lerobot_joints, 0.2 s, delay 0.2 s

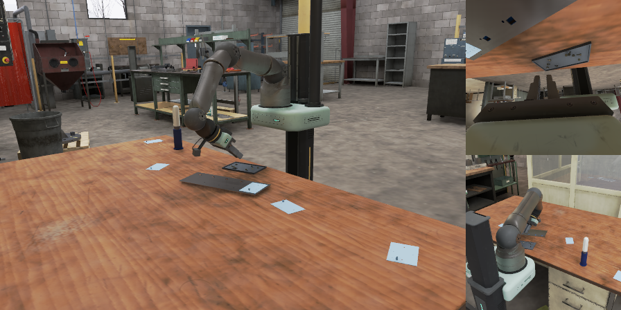R joints -15 71 17 61 7 90 28, 491 278 839, -73 7 -68, -8 -100 -2, 13. Torso joints 555. Base. Camera 1327 1376 1209, -58 -78 -26, -80 60 -3
{"j1.pos": -14.8, "j2.pos": 71.3, "j3.pos": 16.7, "j4.pos": 60.9, "j5.pos": 7.4, "j6.pos": 89.9, "j7.pos": 28.0, "grip.pos": 12, "t1.pos": 555.3, "forward.pos": 0.0, "left.pos": 0.0, "turn_left.pos": 0.0}

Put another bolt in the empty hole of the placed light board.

{"j1.pos": 1.2, "j2.pos": 67.8, "j3.pos": 19.5, "j4.pos": 80.1, "j5.pos": 23.0, "j6.pos": 77.3, "j7.pos": 33.4, "grip.pos": 12, "t1.pos": 555.9, "forward.pos": 0.0, "left.pos": 0.0, "turn_left.pos": 0.0}
